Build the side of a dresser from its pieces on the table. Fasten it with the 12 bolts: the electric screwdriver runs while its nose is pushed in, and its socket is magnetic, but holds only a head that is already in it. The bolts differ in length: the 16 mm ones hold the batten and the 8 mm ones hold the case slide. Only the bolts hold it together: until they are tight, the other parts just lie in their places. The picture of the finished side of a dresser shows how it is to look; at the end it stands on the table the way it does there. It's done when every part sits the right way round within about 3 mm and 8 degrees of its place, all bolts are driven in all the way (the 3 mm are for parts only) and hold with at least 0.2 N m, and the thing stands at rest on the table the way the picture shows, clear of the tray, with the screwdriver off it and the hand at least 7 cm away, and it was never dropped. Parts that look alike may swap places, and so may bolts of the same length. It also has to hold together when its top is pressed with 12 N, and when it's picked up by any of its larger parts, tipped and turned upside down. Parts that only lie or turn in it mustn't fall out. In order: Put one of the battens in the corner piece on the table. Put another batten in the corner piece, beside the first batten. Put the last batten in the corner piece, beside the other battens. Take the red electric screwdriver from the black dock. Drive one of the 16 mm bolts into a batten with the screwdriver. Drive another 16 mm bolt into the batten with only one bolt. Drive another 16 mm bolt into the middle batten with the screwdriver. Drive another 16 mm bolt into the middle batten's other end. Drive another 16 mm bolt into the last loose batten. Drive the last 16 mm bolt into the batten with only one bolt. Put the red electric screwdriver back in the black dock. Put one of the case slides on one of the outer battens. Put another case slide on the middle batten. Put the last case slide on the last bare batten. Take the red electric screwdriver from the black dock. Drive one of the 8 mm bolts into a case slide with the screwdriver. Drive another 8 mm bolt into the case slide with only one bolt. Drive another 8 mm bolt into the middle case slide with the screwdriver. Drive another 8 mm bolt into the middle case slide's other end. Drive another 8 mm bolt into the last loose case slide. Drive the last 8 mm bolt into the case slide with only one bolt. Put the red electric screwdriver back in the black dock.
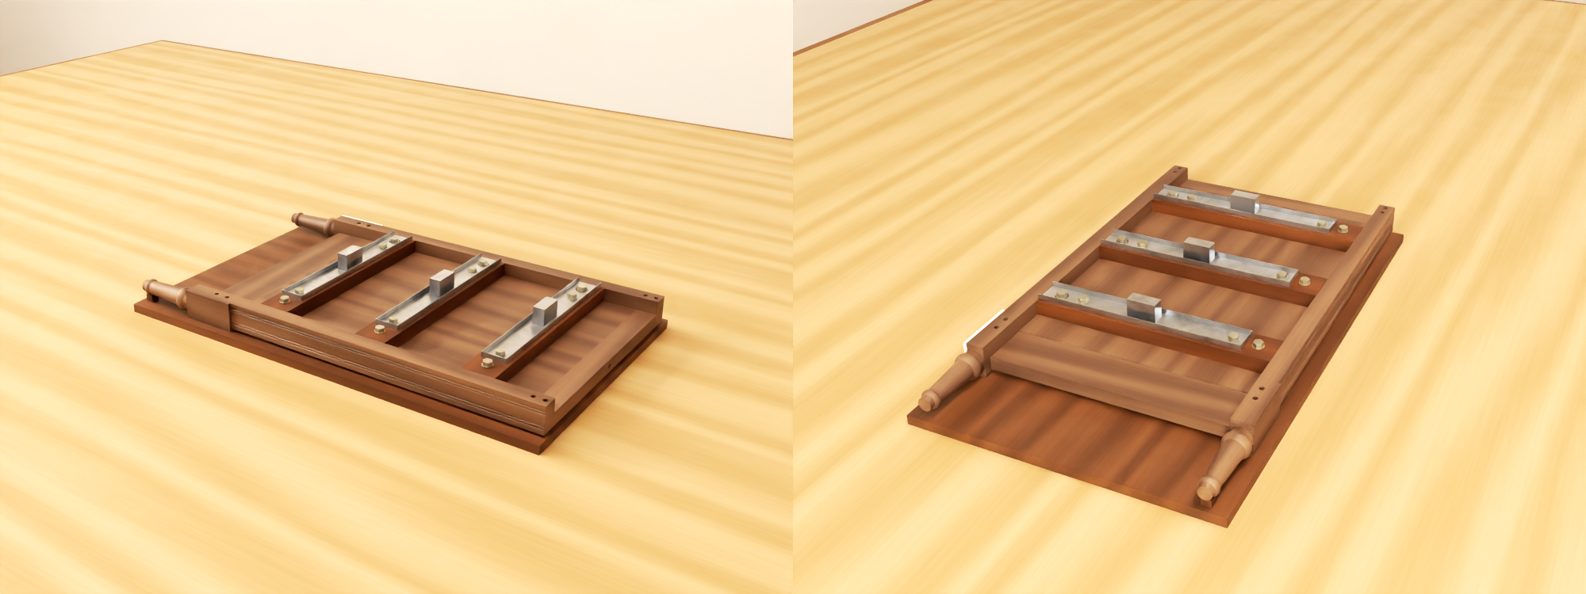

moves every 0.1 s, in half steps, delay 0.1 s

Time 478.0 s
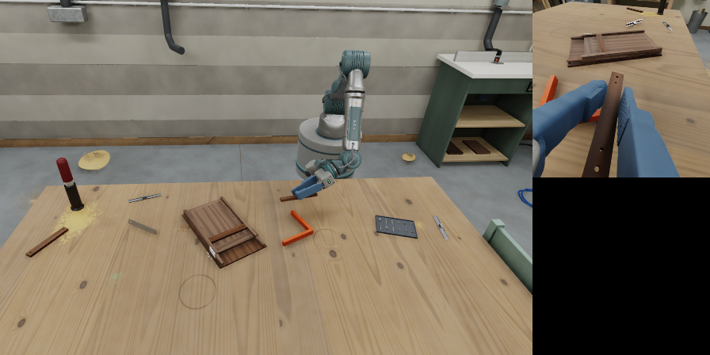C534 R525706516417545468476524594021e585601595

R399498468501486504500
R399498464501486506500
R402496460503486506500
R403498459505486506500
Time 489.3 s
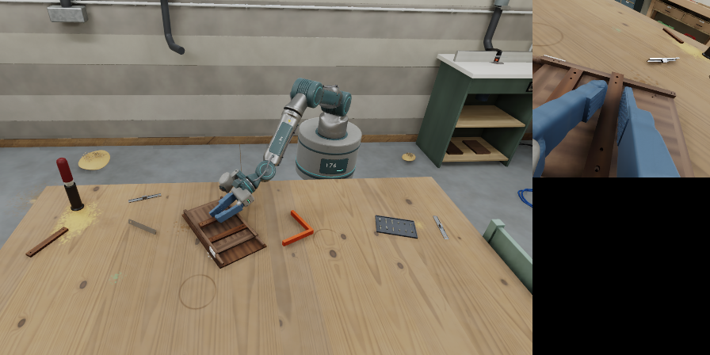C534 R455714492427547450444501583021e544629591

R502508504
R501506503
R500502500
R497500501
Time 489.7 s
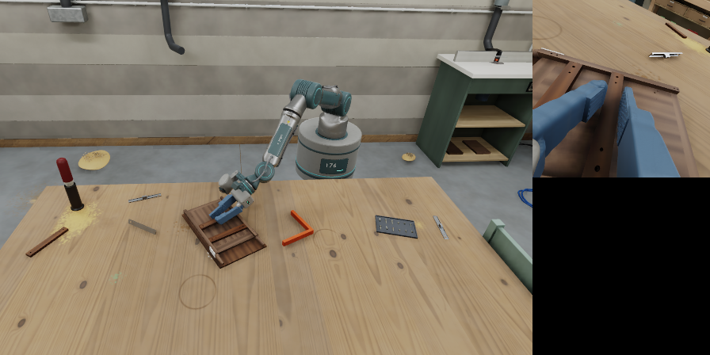C534 R454716492427548451444501583021e543631590

R500498500499500502500
R502498501495500504500
R501500503496500507500
R502502504497500505500
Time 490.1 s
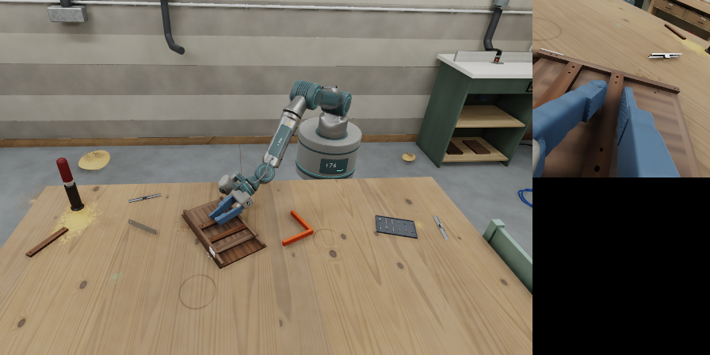C534 R454717492426546450445502583021e543631590

R502502504497500505500
R503502502
R503502502
R502502501499500502500
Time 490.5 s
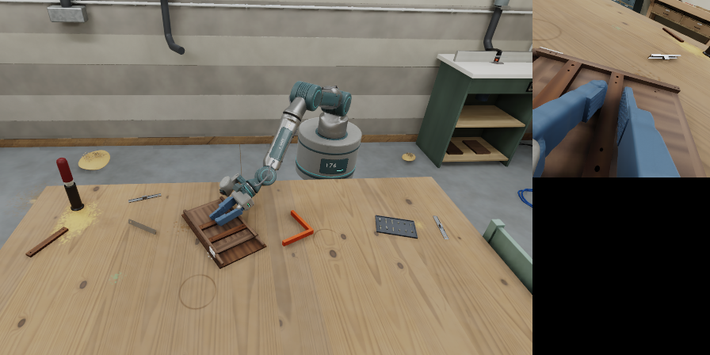C534 R454718492425543449445501583021e543632590

hold
R503504502
hold
hold
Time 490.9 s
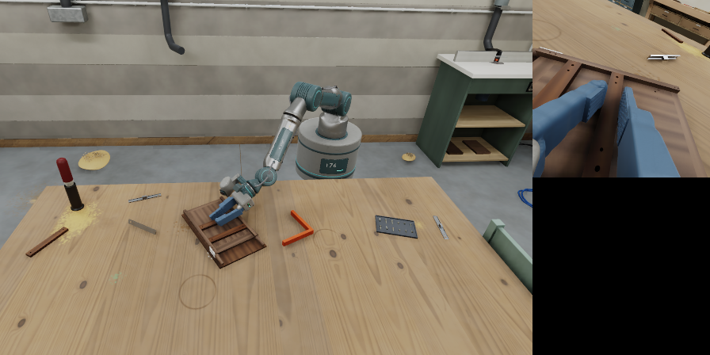C534 R454718492425542449445501583021e543633589

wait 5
R502504501501500498514
R502504501501500498510
hold
hold
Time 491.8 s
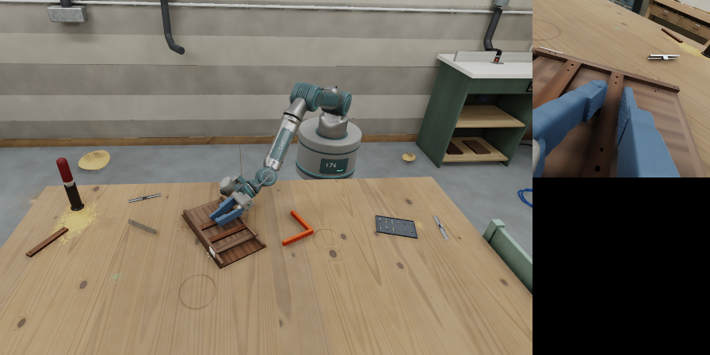C534 R454718492424542450445501584021e543633589

hold
hold
hold
hold
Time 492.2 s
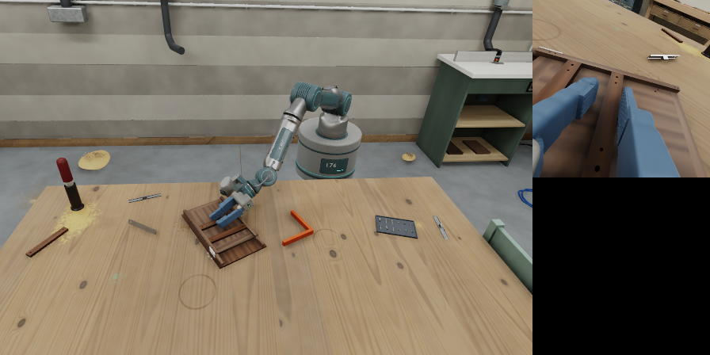C534 R454718492424542450445501583031e543633589

hold
R503502502
hold
R503500502
R502498504
R501488506
R501476506
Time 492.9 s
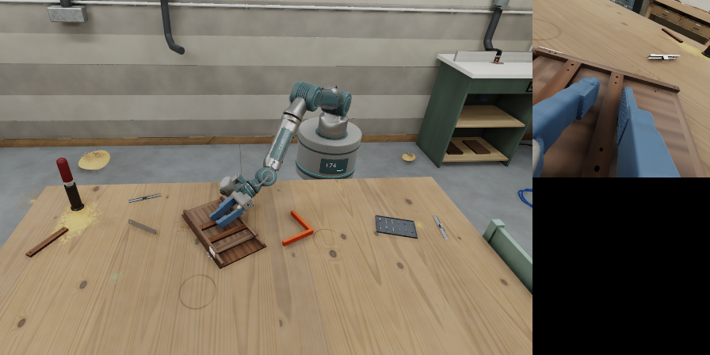C534 R454718492425543450445501583031e543632590

R500464504
R500462504
R500470504
hold
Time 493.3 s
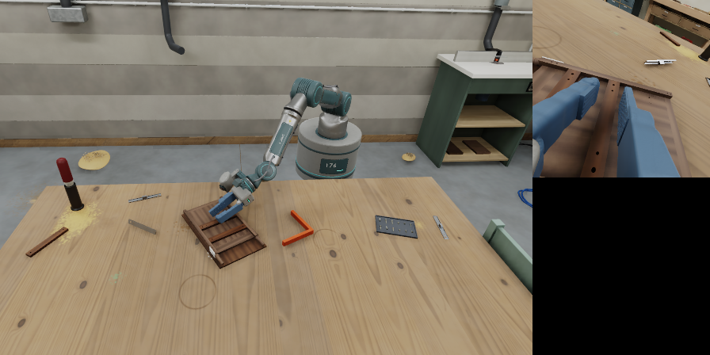C534 R454711493425543450445501583031e544628591

hold
hold
R502496501
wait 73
R510492504
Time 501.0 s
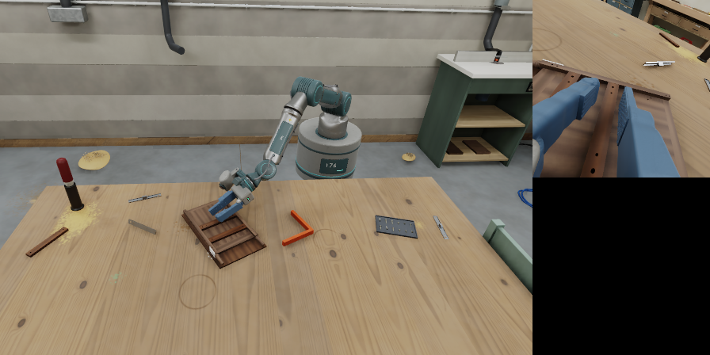C534 R454711493425543450445501583031e544628591

R523486508502502501500
R543482511504504500521
R560484514510506499500
R576486516514508497500
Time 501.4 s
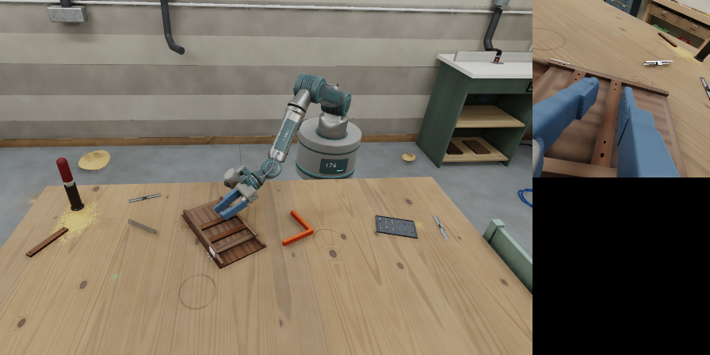C534 R462709494424544453447498585054e549623591

R591486519517508497500
R602486519519508494500
R606488523520506490500
R607490524522504489500
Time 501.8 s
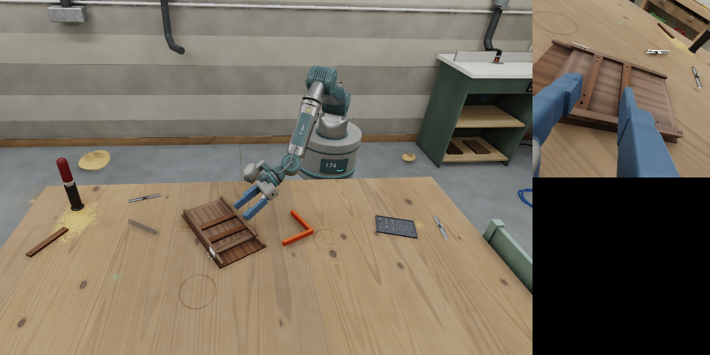C534 R479707497423551461450490586052e557616591

R606492525521502487500
R608492525523502486500
R609490525523500483500
R610492525522498482500
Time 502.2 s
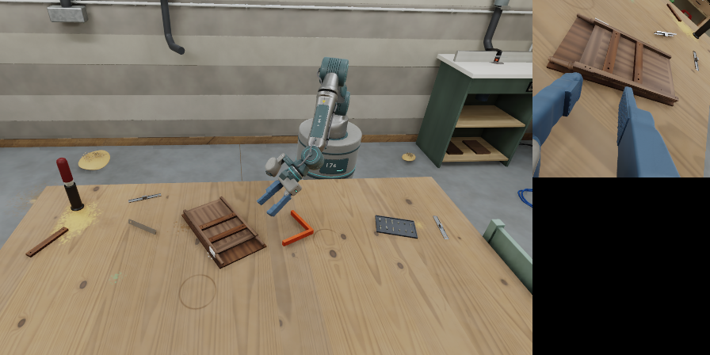C534 R504705503429565472450481584052e571606594

R608494525522496480500
R609496525524494478500
R612496523523492477500
R613496524523490475500
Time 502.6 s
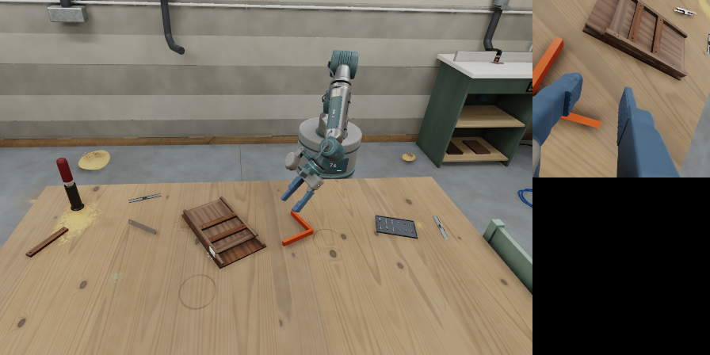C534 R524704507438576479444476579052e578601596

R613494523522490474500
R614496520521488473500
R615496521520484471500
R613496521519482467500
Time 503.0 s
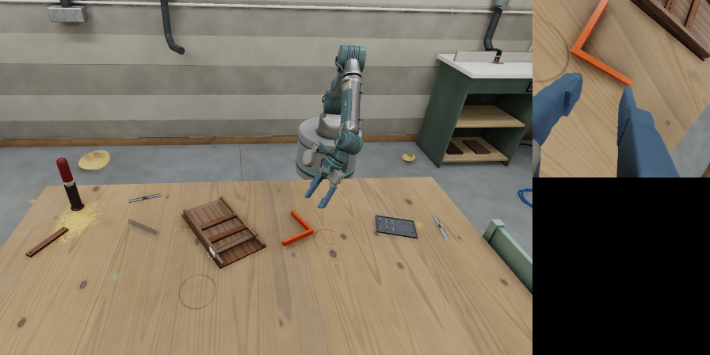C534 R550704512456589488432476569052e586596600

R613494521519480466500
R610494521519478465500
R613496522517476463500
R607494522513476462500
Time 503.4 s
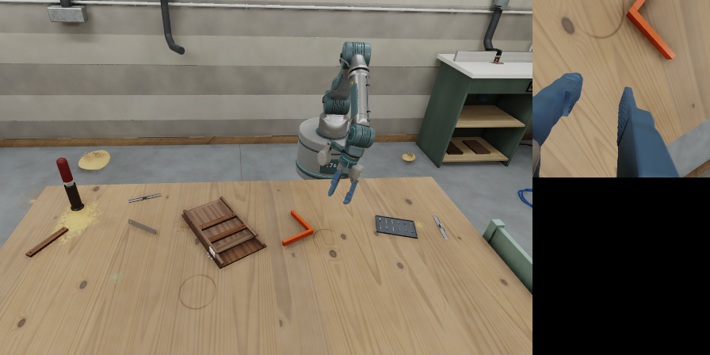C534 R570703515477597494419484556052e589594602

R594492519511476465500
R578492515507482473500
R560494511504490482500
R542496508
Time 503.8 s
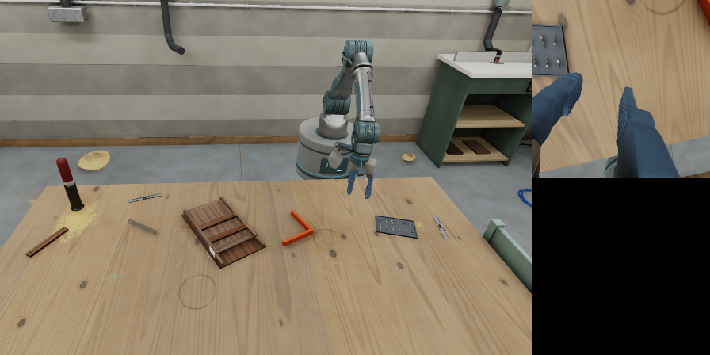C534 R590702519499600499410499543052e592592604

R520496506501498497500
hold
hold
hold
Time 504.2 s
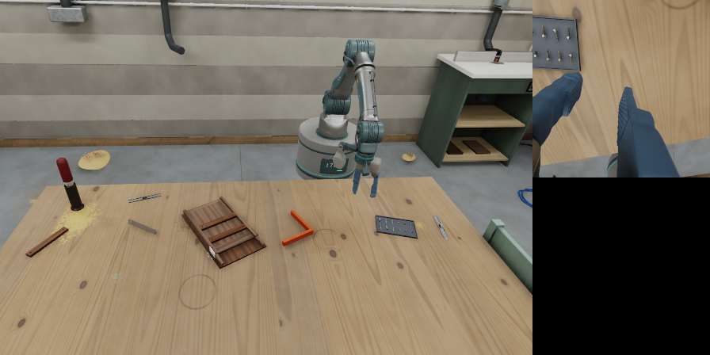C534 R592702520500600499409500542052e593592604

hold
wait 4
B500498500
B500494500
B501490500
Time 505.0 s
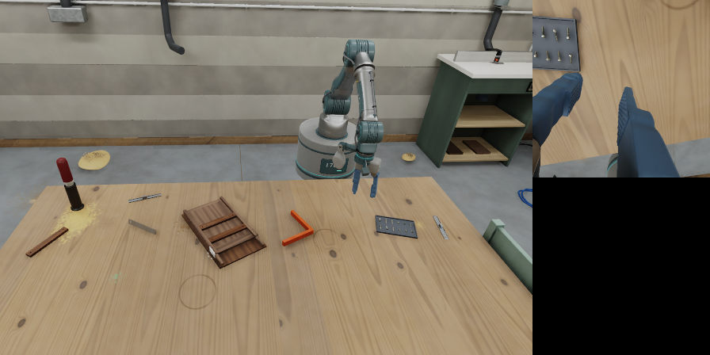C534 R591702520500600499409500542052e592592604

B501485500
B502481500
B502476500
B502472500
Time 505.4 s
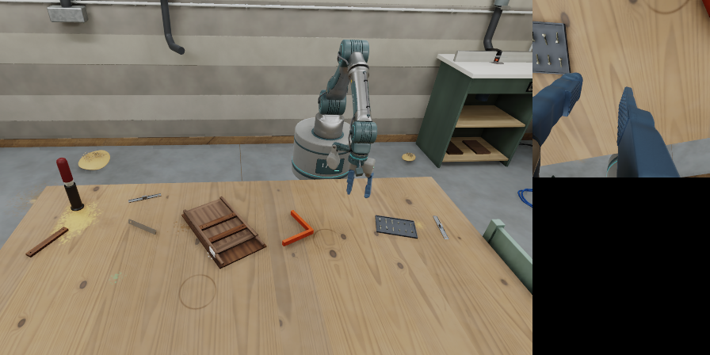C534 R585702518500600499409500542052e587592603

B502468500
B503464500
B503459500
B503455501
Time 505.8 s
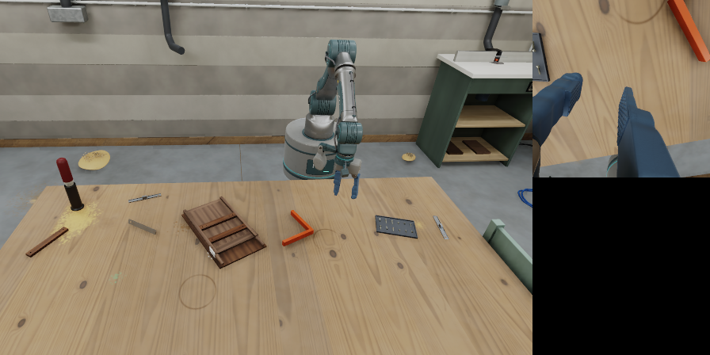C534 R569702516500600499409500542052e569592600

B504452501
B504449500
B504445500
B504442500
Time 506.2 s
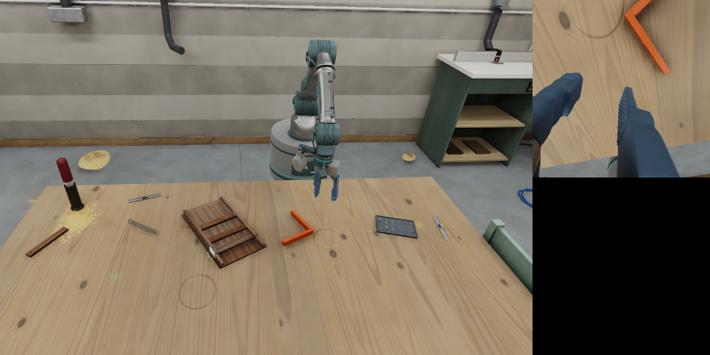C534 R548702512500600499409500542052e548592597

B505439500
B505436500
B505433500
B505431500
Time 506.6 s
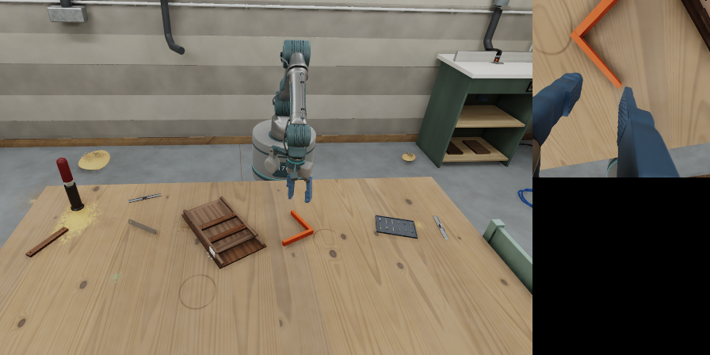C534 R525702508500600499409500542052e529592593

B505429500
B505428501
B505426501
B506424500
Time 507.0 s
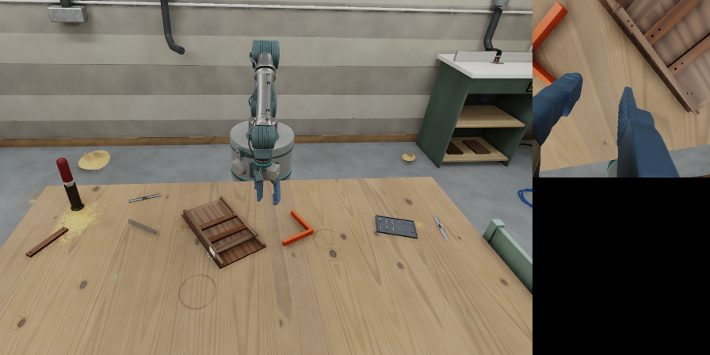C534 R492702503500600499409500542052e492592588

B506423500
B506423500
B506422500
B506421500
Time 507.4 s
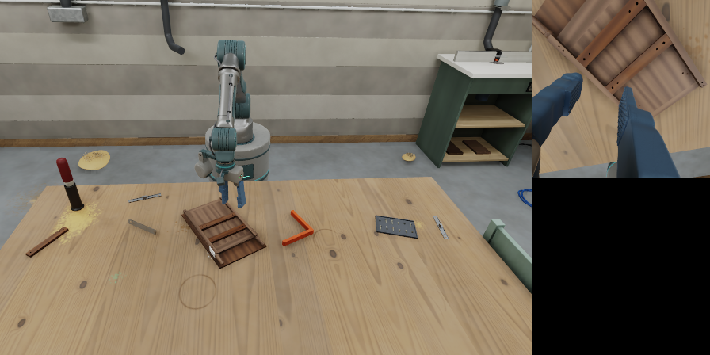C534 R460702498500600499409500542052e460592582

B506421501
B505422501
B505423500
B506424500
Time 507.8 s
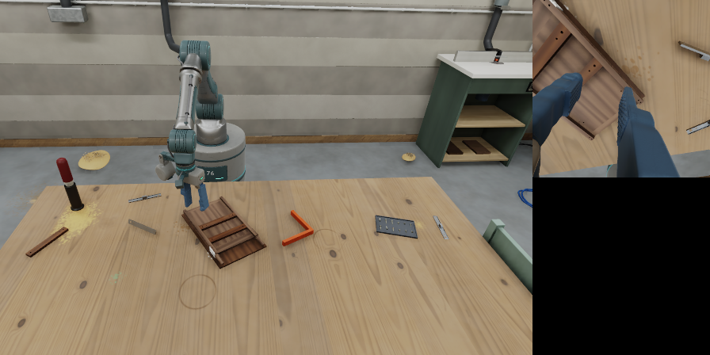C534 R428702492500600499409500542052e428592577

B506424500
B506425501
B505427501
B505429500
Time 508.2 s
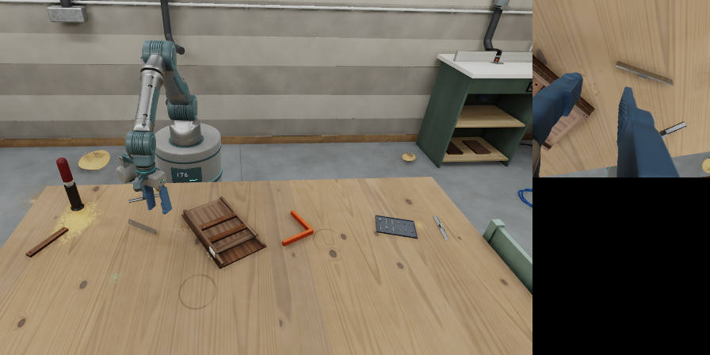C534 R400702488500600499409500541052e404592573

B505431500
B505434500
B505436500
B505438500
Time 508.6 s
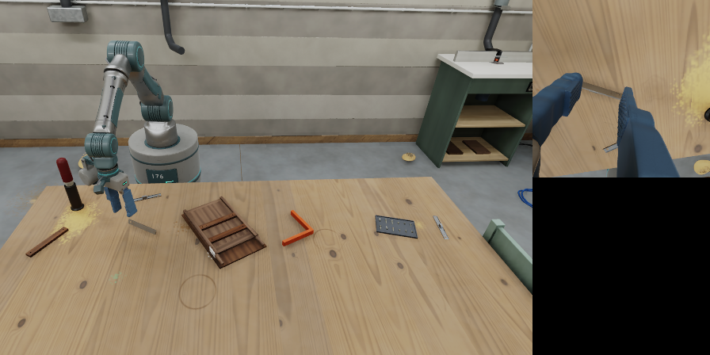C534 R369702482500600499409500541052e369592567

B504441501
B504445501
B504449500
B504452500
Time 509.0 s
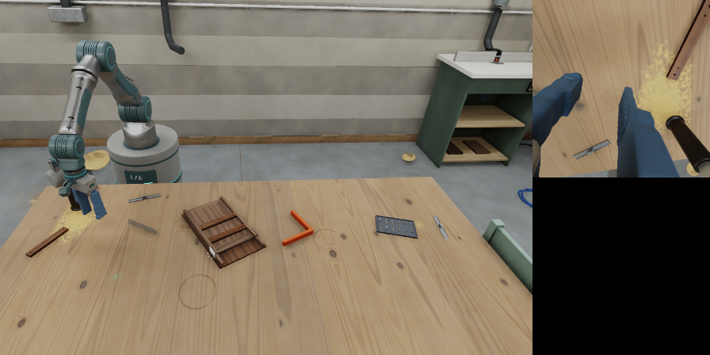C534 R346702478500600499409500541052e346592563

B503455500
B503459500
B503463500
B502467500
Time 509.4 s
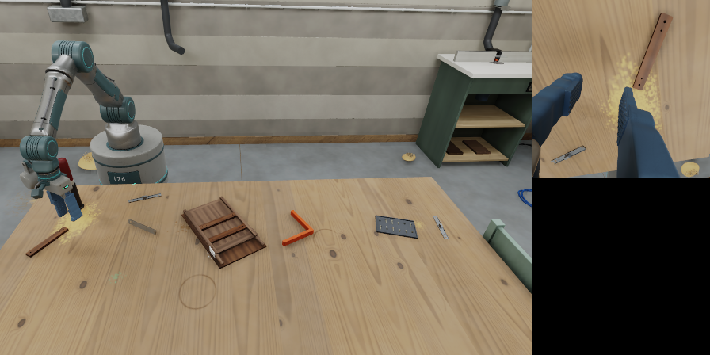C534 R330702476500600499409500541052e332592560

B502472500
B502476500
B502480500
B501485500
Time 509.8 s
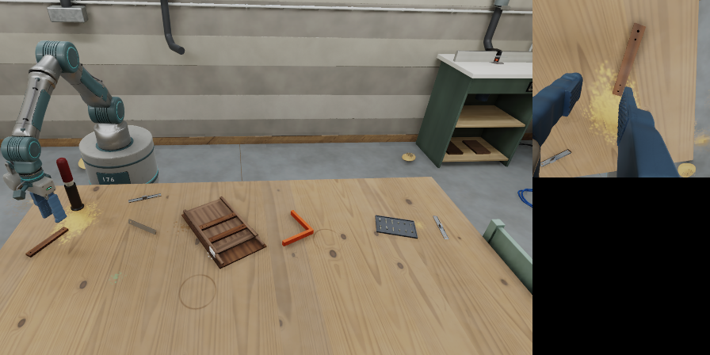C534 R318702473500600499409500541052e318592558

B501489500
B500494500
hold
hold
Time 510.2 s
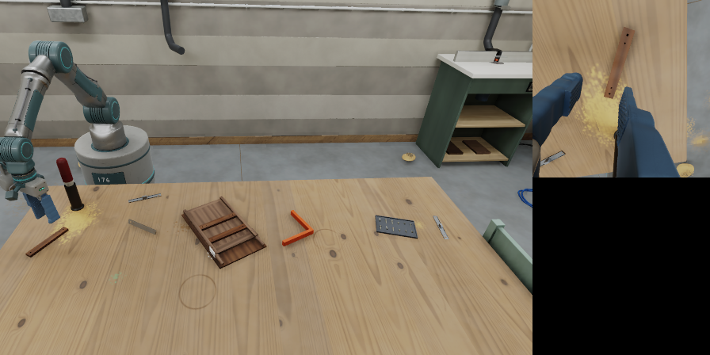C534 R315702473500600499409500541052e315592558

hold
hold
hold
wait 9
R503502503
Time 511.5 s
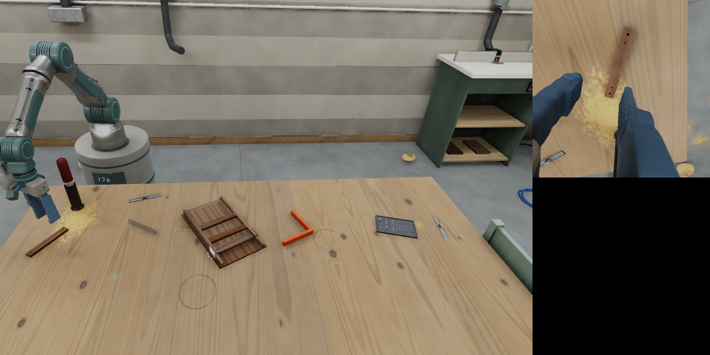C534 R315702473500600499409500541052e315592558

R507510506
R512522508
R517530508
R517534508
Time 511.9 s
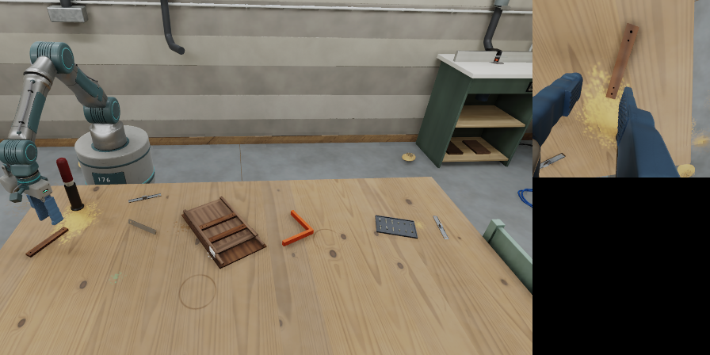C534 R317706474500600499409500541052e316593557

R512532508
R509524505
hold
hold
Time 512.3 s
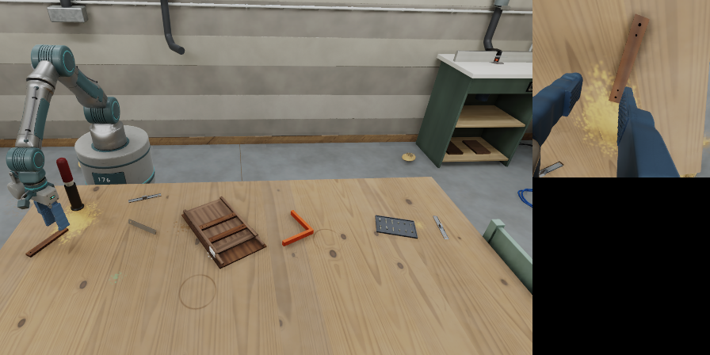C534 R319712475500600499409500541052e317595555

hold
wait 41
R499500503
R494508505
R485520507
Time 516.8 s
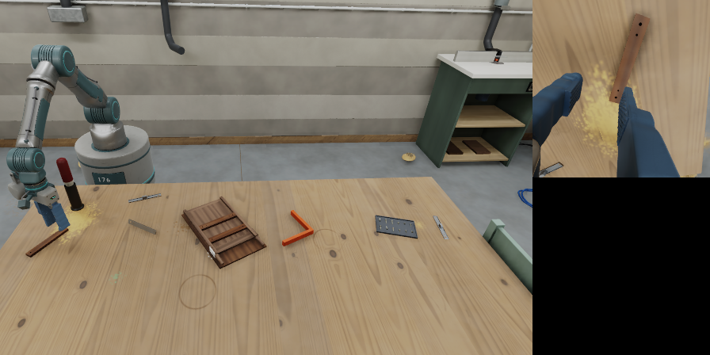C534 R319713475500600499409500541052e317595555

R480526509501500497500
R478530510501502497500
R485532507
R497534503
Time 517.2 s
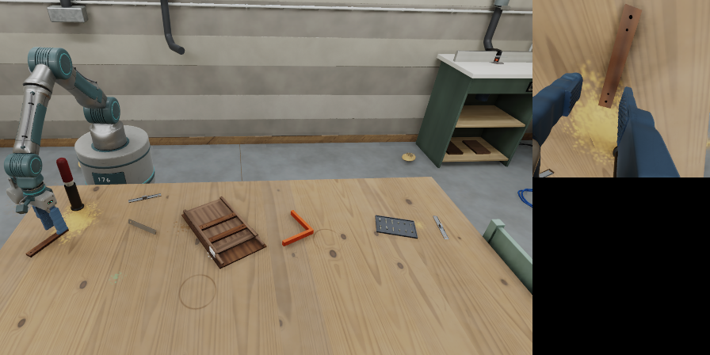C534 R315719476501600500409501542052e315597552

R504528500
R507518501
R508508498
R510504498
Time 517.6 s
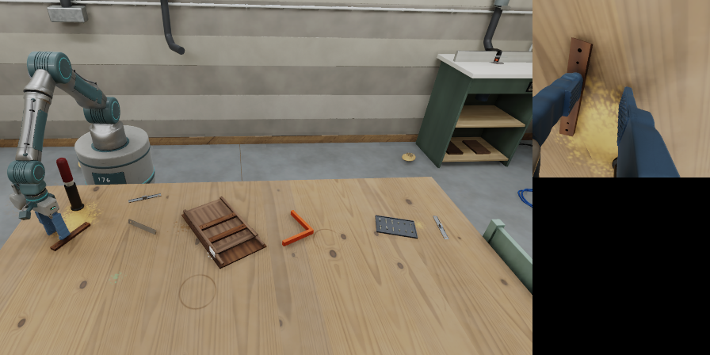C534 R316724476501600500409501542052e315599550

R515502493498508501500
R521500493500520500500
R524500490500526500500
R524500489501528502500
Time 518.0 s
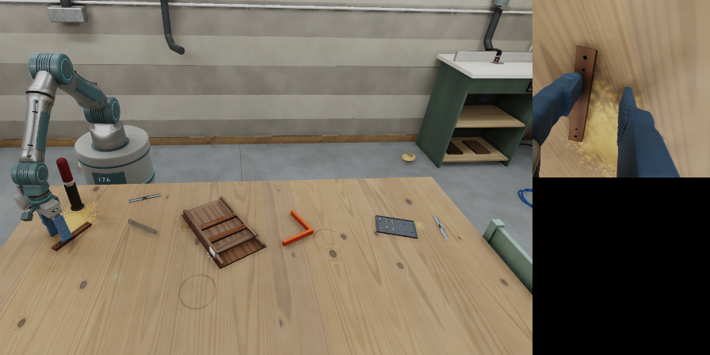C534 R319724475501600500413501550052e317600549

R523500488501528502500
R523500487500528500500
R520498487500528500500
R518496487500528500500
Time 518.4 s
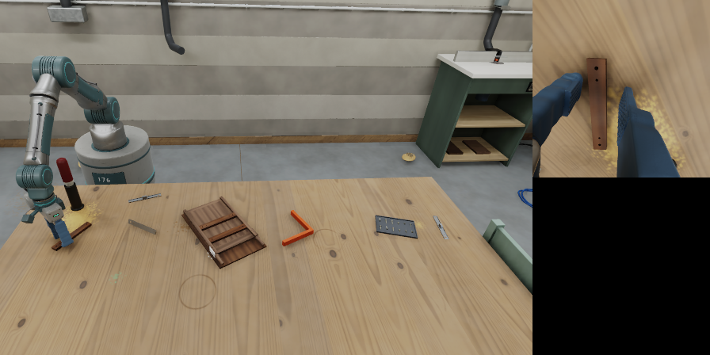C534 R325725471501600500427501568052e320603547

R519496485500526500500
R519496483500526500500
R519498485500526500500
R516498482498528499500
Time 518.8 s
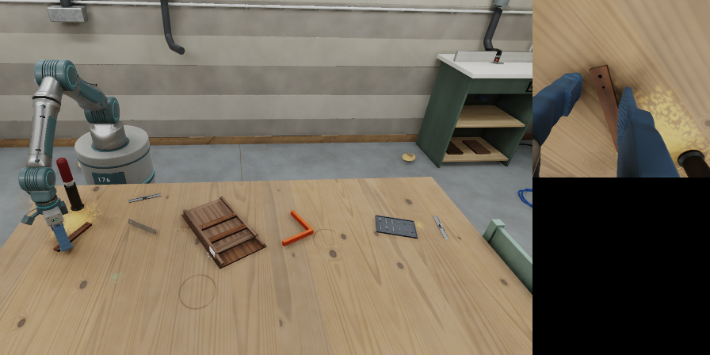C534 R328725468501600500442500581052e322605545

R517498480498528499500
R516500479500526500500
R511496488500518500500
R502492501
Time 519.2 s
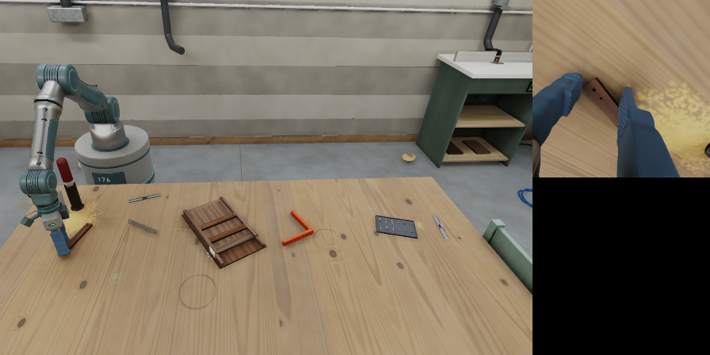C534 R331724464501600500456500590052e323607543

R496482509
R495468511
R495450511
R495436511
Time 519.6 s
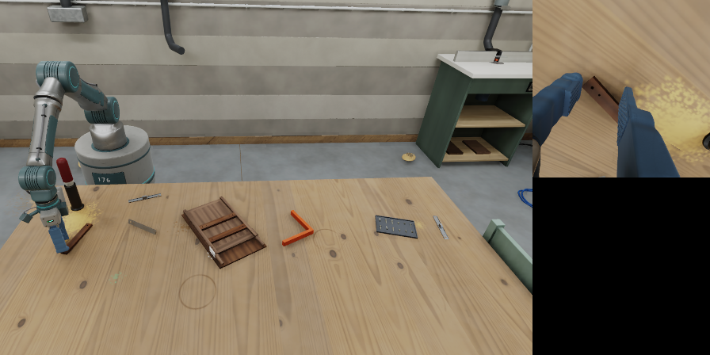C534 R331719465501600500458501591052e322604546

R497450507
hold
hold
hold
